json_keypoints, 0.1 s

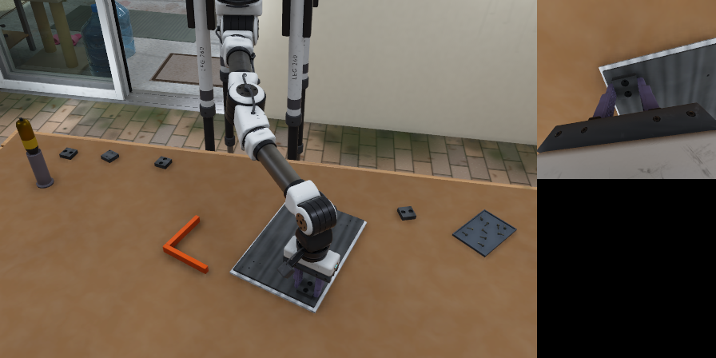R 881 293 789, 0 -1 -100, -34 -94 1, 37. Base. Camera 1562 315 1671, -75 -13 -64, -18 98 1
{"arm": {"points": [881.4, 294.3, 908.6, 890.8, 320.3, 788.4, 871.3, 266.3, 788.9]}, "base": [0.0, 0.0, 0.000]}

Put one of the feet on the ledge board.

{"arm": {"points": [881.5, 294.2, 906.6, 893.3, 327.3, 786.3, 868.7, 259.3, 787.0]}}
